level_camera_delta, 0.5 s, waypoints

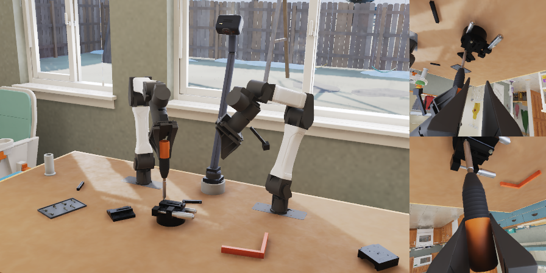R -131 494 1445, 24 72 -65, 94 0 34, 36. L 75 470 1394, -65 76 3, -3 1 -100, 24. Camera 728, 1 28 96, 100 -2 0

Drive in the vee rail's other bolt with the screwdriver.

R497500498500501499490 L499500501501500500500
